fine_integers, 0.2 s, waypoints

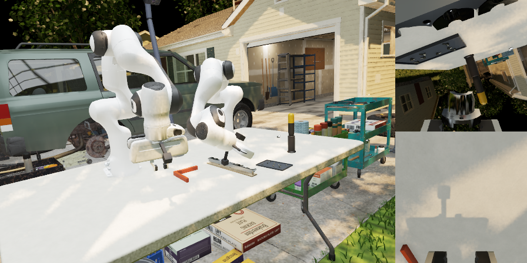R 570 -432 160, -13 4 -99, -26 -97 0, 24. L 522 41 116, -4 89 -45, -95 12 30, 30. Camera 1389 -882 447, -78 60 -19, 62 78 -8
56993,-43160,15980,-30860,4055,2059,2409,52192,4065,11584,-13436,18305,11556,3041

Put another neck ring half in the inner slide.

56988,-43166,15971,-30857,4053,2063,2409,52890,2681,10290,-14173,15958,10835,2457
